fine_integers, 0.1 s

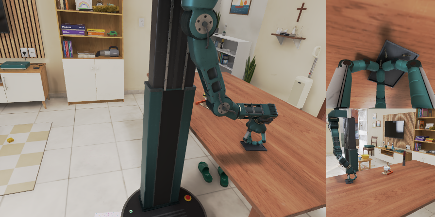R 64 426 2, 0 0 -100, 93 -36 0, 8, tips 0 -13 134, 12 7 135, -9 5 134. Base. Camera 772 -365 627, -84 32 -44, 32 94 8
6412,42647,235,-25871,-17771,40,786,0,-1317,13404,1156,667,13538,-881,509,13355,0,0,0

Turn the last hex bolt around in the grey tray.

6462,42643,1130,-25885,-17780,32,1092,0,-1765,13655,1315,765,13535,-1090,606,13352,9,0,-3
